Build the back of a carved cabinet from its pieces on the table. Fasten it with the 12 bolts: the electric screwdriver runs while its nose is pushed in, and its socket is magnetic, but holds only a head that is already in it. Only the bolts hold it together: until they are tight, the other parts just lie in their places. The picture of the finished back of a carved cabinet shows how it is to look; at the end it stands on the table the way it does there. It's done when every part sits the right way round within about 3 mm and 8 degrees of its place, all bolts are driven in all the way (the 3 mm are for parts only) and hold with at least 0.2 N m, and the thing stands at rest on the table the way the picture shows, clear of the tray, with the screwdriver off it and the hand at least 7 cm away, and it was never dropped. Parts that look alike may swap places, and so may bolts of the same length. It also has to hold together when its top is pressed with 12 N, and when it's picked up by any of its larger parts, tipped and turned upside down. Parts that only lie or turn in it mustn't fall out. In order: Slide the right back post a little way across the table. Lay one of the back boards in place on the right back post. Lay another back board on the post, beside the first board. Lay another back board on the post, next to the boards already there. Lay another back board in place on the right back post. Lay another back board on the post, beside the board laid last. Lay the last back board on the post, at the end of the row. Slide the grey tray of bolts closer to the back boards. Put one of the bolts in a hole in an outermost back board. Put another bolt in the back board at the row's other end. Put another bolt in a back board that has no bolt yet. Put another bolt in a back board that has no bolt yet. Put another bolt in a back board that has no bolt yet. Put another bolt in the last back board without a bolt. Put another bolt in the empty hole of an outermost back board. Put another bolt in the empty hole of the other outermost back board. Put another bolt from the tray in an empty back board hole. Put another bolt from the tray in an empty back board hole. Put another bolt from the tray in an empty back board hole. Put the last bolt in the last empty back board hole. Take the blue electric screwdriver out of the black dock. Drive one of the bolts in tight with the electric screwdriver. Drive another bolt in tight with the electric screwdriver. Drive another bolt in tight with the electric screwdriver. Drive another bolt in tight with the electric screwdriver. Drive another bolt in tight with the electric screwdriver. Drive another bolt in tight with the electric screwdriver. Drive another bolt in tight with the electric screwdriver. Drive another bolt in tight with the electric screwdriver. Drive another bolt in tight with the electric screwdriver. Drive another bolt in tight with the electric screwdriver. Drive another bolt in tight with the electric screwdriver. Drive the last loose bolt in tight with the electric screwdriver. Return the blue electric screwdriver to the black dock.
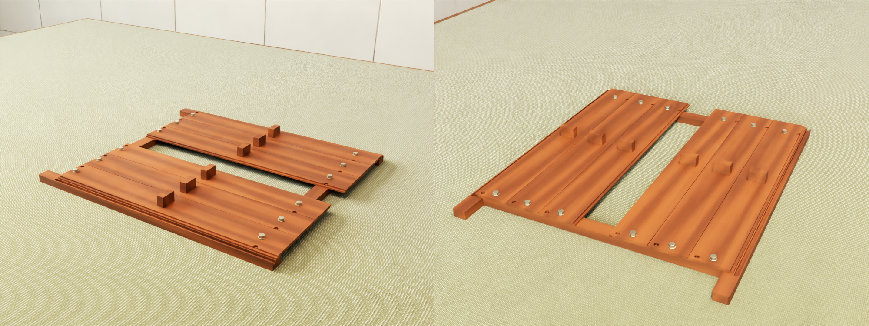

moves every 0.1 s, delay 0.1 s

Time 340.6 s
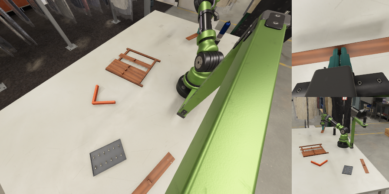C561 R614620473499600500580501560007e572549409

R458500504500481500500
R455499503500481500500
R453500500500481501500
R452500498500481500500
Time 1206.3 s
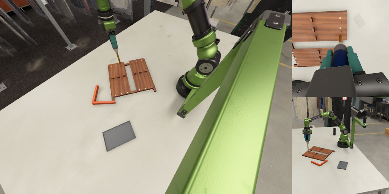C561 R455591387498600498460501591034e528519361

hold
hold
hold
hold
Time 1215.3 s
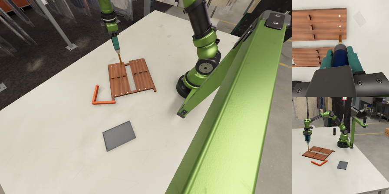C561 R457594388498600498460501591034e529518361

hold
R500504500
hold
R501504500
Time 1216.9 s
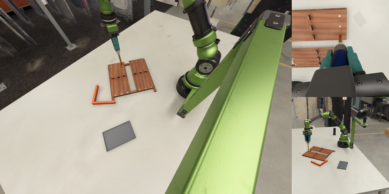C561 R457594388498600498460501591034e529519361

hold
R500505500
hold
hold
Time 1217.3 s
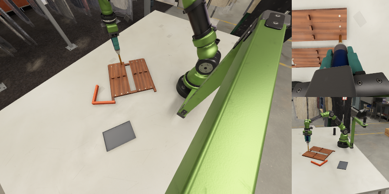C561 R457595388498600498460501591034e529519361

hold
hold
hold
hold
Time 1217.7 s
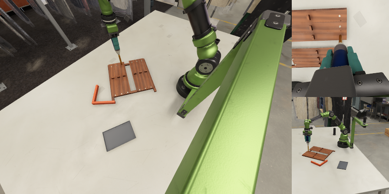C561 R457595388498600498460501591034e529519361

hold
hold
hold
hold
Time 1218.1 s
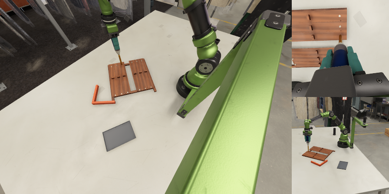C561 R457595388498600498459501591034e529519361

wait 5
R501503501
R501501501
R505500502499501504500
R511500503498500508500
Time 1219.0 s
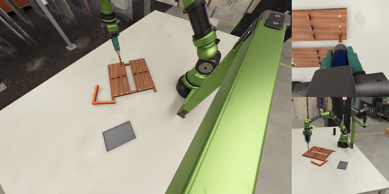C561 R457594388497600498460501591034e529519361

R516500504497500513500
R519502505496500516500
R520504505496500517500
R521505505496500517500
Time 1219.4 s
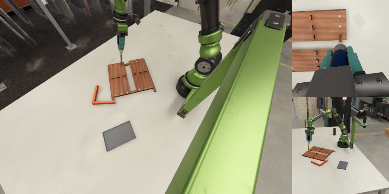C561 R465595390476597492460498592034e541511362

R519505505497500515500
R517504504497500512500
R512499503498500507500
R506493501
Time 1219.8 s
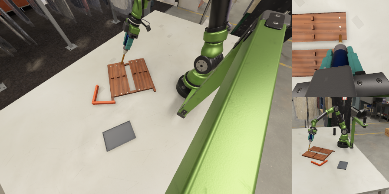C561 R472597392456589487461494592034e553507362

R502490500501500496500
R501489500503500490500
R500490500503500485500
R500492500504500483500
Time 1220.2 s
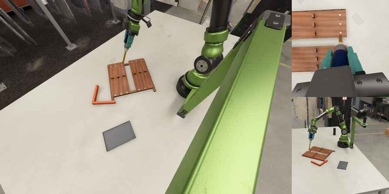C561 R473593392464593489460495592034e553506360

R500494500505500483500
R499495500505500483500
R499497501504500485500
R499499501503500488500
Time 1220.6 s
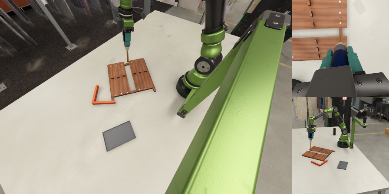C561 R473591392489599496460500591034e546509360

R499499500501500493500
hold
hold
hold
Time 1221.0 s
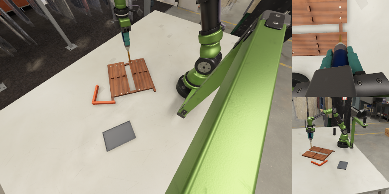C561 R473591392498600497460502591034e541511361

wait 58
R502500501
R503501502
R504501503
R505502504
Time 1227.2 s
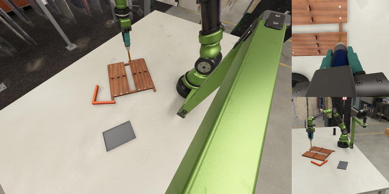C561 R473591392498600497460502591034e541511361

R504503503
R502503501
R501502500
R500502500
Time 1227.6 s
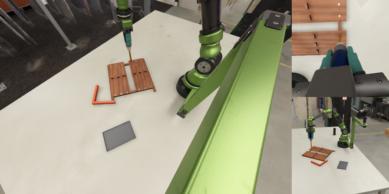C561 R475593393498600497460502592034e542511361

R500503500
R500503500
R500504500501500500500
R500504500
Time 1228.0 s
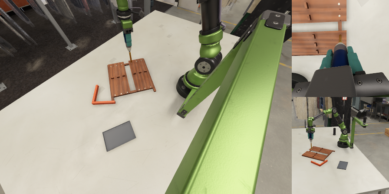C561 R475593393498600497460502591034e542511361

R500504500
hold
hold
hold
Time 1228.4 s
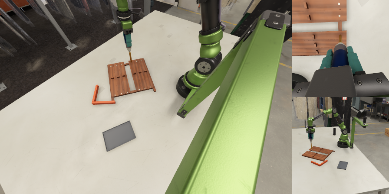C561 R475594393498600497460501591034e542511361

hold
R500504500
hold
hold
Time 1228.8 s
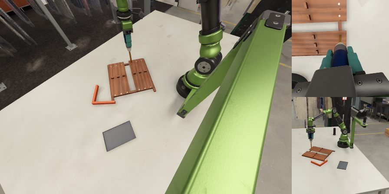C561 R475594393498600498460501591034e542511361

R501504501
hold
R500504500
R500504500
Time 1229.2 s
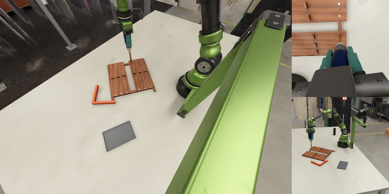C561 R475594393498600497460501591034e542511361

hold
hold
hold
R500504500
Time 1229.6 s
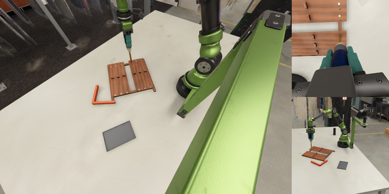C561 R475594393498600498460501591034e542511361

hold
R501505500
R501504501500500500500
R500504501
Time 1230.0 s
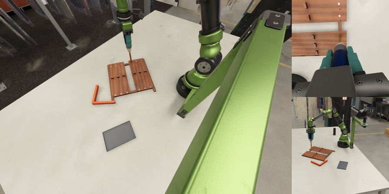C561 R475595393498600498460501591034e541511361

hold
hold
hold
R501505500
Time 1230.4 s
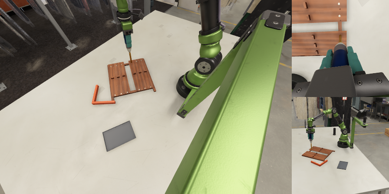C561 R475595393498600497460502591034e541511362

hold
hold
hold
hold
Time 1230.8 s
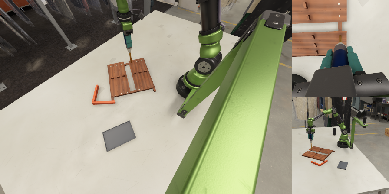C561 R475595393498600497460501591034e541511361

hold
hold
hold
hold
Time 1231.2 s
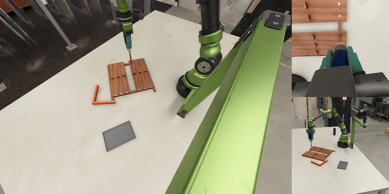C561 R475595393498600497460502591034e541511361

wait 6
R500503500
R501501501
R504499505497501503500
R508499510492501506500
R511501514489500509500
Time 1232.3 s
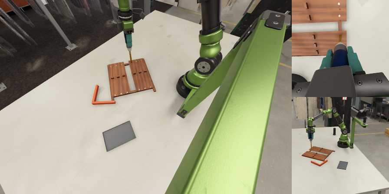C561 R476594395495600494460504592034e542511362

R513503516487500510500
R513505517486500510500
R513505517486500510500
R511505515488500510500
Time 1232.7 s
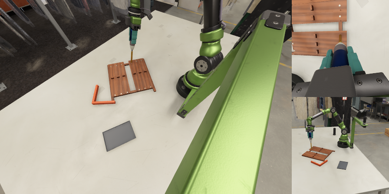C561 R481596402480594474458516589034e548512369

R509503513490500508500
R506497508494500505500
R502492502
R499490496505500497500
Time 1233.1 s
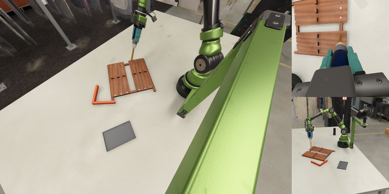C561 R484596406471588462456523587034e551515377

R498490491510500492500
R497490487512500490500
R496492485513500489500
R495494485514500489500
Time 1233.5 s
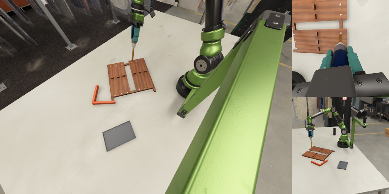C561 R483592402481595475458515590034e550511370

R495495485515500489500
R495496486512500491500
R496498489509500493500
R498499495505500496500
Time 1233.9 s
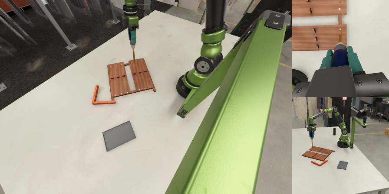C561 R481591396496600495460503592034e547509361

R500499498
hold
hold
hold
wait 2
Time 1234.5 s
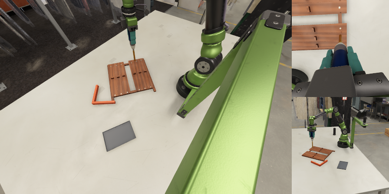C561 R481591395498600498460502592034e547508360

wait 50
R501500501
R502500502
R505501502
R506502502
R505503502
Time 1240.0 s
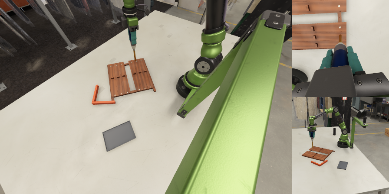C561 R483591395498600498460501592034e547508360

R502503501
R501503500
R500503500
R500503500
